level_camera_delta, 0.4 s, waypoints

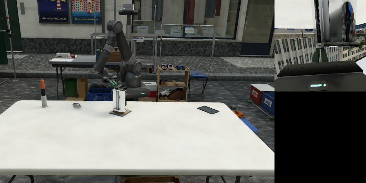R -159 533 1791, 47 23 -85, 88 1 48, 6. Base. Camera 1518, 1 31 95, 100 -2 0

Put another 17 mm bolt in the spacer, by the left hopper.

R499501501500500500494 B500500500
